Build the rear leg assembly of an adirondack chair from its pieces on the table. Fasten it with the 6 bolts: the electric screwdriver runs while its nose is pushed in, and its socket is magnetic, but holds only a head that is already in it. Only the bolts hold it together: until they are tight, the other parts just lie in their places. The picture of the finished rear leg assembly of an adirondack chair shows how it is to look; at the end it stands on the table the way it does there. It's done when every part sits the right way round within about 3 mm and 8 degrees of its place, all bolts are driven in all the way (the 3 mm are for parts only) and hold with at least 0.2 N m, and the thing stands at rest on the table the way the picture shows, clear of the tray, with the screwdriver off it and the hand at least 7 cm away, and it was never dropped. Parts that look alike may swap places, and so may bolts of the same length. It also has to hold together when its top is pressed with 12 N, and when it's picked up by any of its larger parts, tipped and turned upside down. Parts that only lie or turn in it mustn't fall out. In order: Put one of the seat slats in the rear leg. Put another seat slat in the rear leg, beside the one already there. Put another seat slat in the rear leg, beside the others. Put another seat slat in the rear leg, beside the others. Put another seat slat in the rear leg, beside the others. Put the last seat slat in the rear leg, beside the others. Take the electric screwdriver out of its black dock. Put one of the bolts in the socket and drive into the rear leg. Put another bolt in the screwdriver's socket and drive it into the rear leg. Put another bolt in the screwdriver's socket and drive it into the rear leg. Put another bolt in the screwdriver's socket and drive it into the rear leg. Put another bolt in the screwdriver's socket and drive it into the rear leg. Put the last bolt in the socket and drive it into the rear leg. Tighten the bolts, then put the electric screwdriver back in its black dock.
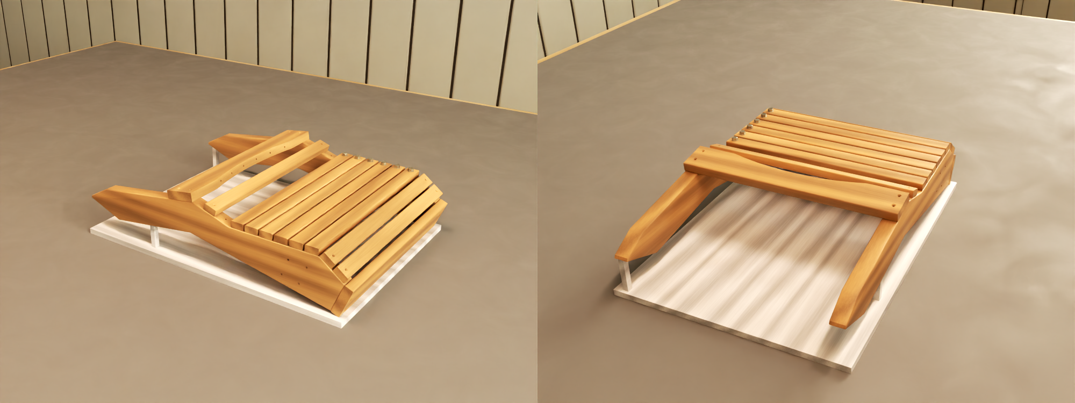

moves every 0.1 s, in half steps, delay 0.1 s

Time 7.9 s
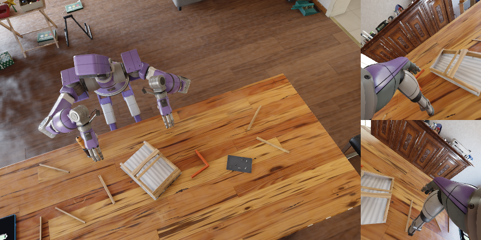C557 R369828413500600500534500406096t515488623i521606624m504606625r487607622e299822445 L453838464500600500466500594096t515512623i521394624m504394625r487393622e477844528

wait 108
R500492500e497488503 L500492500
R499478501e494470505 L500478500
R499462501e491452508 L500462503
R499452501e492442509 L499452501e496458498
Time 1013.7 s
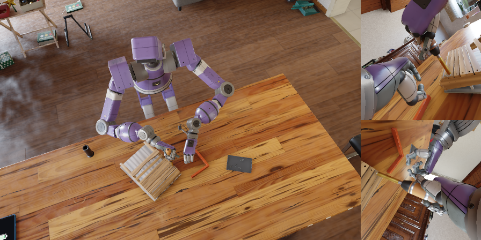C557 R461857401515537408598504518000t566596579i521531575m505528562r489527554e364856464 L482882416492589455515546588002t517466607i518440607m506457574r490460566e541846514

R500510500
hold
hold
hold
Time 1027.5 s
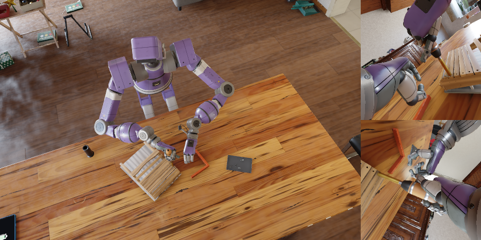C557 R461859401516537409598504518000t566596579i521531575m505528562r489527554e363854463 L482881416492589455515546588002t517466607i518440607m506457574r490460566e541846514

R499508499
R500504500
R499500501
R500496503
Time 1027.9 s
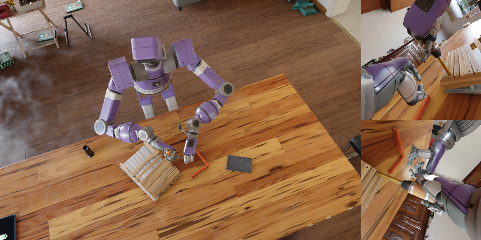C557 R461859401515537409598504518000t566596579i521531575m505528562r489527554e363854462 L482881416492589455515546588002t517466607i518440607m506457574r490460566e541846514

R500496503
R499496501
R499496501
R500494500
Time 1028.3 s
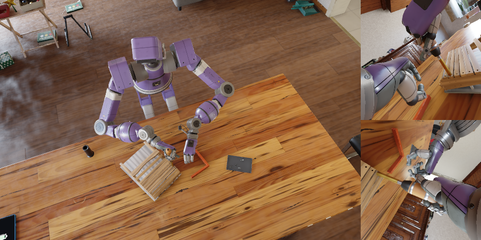C557 R461858401515537408598504518000t566596579i521531575m505528562r489527554e362854462 L482882416492589455515546588002t517466607i518440607m506457574r490460566e541846514

R500492500
hold
hold
hold
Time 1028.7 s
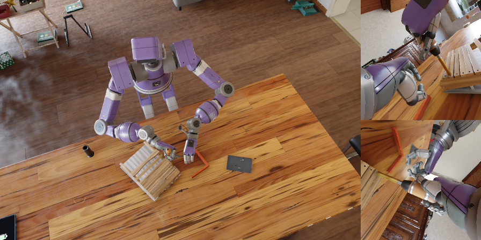C557 R461857401515536408598504518000t566596579i521531575m505528562r489527554e362854462 L482881416492589455515546588002t517466607i518440607m506457574r490460566e541846514

hold
hold
hold
hold
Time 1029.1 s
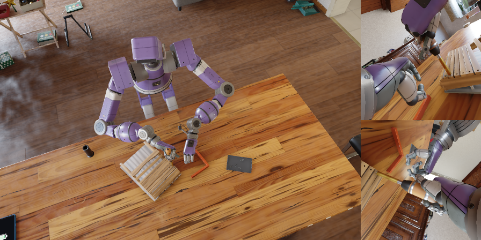C557 R461857401515536408598504518000t566596579i521531575m505528562r489527554e362853462 L482882416492589455515546588002t517466607i518440607m506457574r490460566e541846514

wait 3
R501492501
R500484503
R499478501
R499478501
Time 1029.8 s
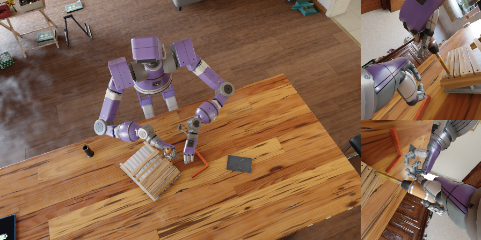C557 R461855401515536408598504518000t566596579i521531575m505528562r489527554e362853461 L482882416492589455515546588002t517466607i518440607m506457574r490460566e541846514

R500486500
hold
R500500500
hold
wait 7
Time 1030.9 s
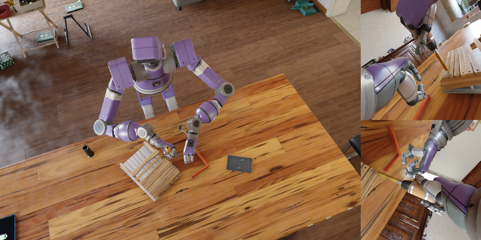C557 R461853401515536408598504518000t566596579i521531575m505528562r489527554e363852461 L482882416492589455515546588002t517466607i518440607m506457574r490460566e541846514

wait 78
Re493488493
Re486468481
R500498500e480452472
Re479446470
Re482444471
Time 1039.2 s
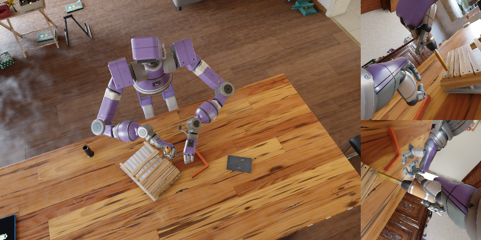C557 R461853401515536408598504518000t566596579i521531575m505528562r489527554e359844456 L482882416492589455515546588002t517466607i518440607m506457574r490460566e541846514

Re485446474
Re489448475
hold
hold
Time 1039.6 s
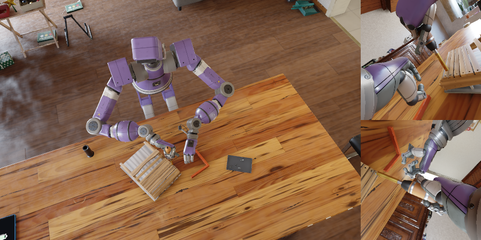C557 R461853401515536408598504518000t566596579i521531575m505528562r489527554e357835452 L482882416492589455515546588002t517466607i518440607m506457574r490460566e541847514

hold
hold
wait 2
R499500501503502500500 L506502500501498501500
R496500501507506499500e502494496 L521506500503492503500t500497498i500502499r500500499
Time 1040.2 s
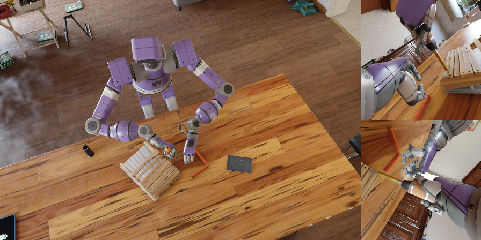C557 R461853401515536408598504518000t566596579i521531575m505528562r489527554e357835452 L482882416492589455515546588002t517466607i518440607m506457574r490460566e541846514

R493502501514512498500 L541510501507486505500t501494497i501505498m500500497r500500497
R490502501521518497500 L562516504511480509500t501491495i501508496
R487502501524524497500 L579518505515474511500t501493497i501507497m500500497r500500497e519486521
R486504499527526497500 L583520503515470511500t499504502i499497502m500500499r500500499
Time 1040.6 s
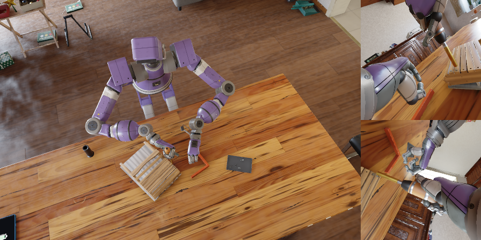C557 R459854401509544411599502511000t566596579i521531575m505528562r489527554e358835451 L490884416493591458506542591000t518461604i519444606m506457572r490460564e543846517

R486504499527526497500 L585522502515470511500t499506503m500500502r500500503
R486504499527526497500 L583526503515470511500t499506503e513488515
R486504499527526497500 L585524505515470511500
R486504499527528497500 L586520504513470512500m500500502
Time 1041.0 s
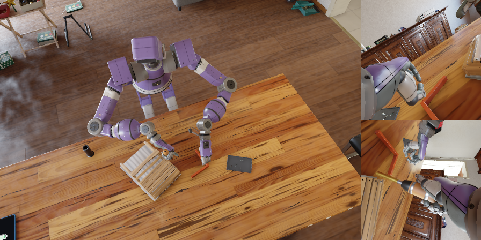C557 R455856402493562422600499490000t566596579i521531575m505528562r489527554e362834449 L509889417493594468481530593000t517464606i518441608m506457572r490460565e547843521

R483504499527526497500 L583520503513472512500
R483504499527526497500 L583520503515470511500
R485504498527526497500 L586522504515470511500e509486498
R485506498527528497500 L588522502515470511500
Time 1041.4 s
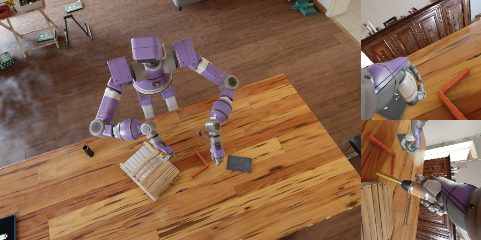C557 R452857402482574435597500474000t566596579i521531575m505528562r489527554e365834448 L524893418491596475462520590001t517465606i518441608m506457574r490460566e548842522

R483504496526526496500 L586522501515472511500
R483504496526526496500 L582522502515472511500
R483504496527526497500 L575520503514474509500
R485506498527526497500 L559518503509478508500
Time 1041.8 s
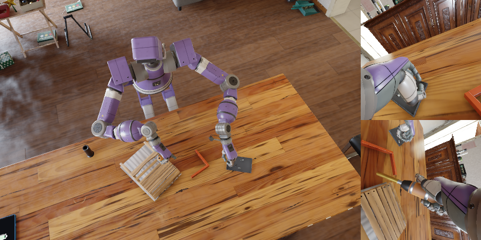C557 R448859402474585453590504457000t566596579i521531575m505528562r489527554e368834446 L542898419487598483443507582001t517465606i518441608m506457574r490460566e549839521

R483506496527526497500 L540516502507486505500
R482506498526526496500 L517520501
R482506498527528497500 L506520500
R482506498527526497500 L500514500
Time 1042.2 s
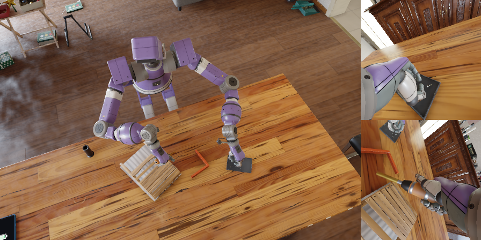C557 R445861402469592476581512443000t566596579i521531575m505528562r489527554e371834445 L551901420484598487434500575001t517465606i518441608m506457574r490460566e548839519

R483506496526526496500
R482506495526526496500
R482508495526526496500
R480506496526526496500
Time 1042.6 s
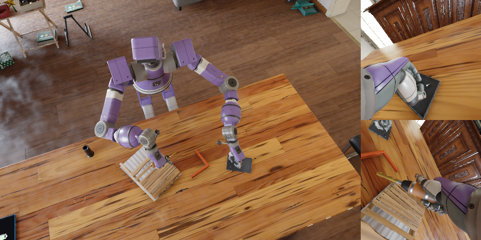C557 R441863402469595499569522432000t566596579i521531575m505528562r489527554e373834444 L551903420485598487434500575001t517465606i518441608m506457574r490460566e547840519

R480508496526526496500
R480508496526526496500
R480508496527526497500e502494496
R480508496524524497500
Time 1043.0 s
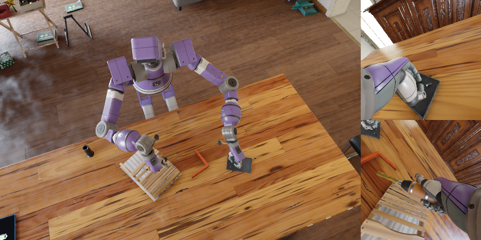C557 R437865402473594522557534425000t566596579i521531575m505528562r489527554e374834444 L551903420485598487434500575001t517465606i518441608m506457574r490460566e547840519

R480508496524526497500
R480508496526526496500
R482508498524524497500
R485506498519520497500
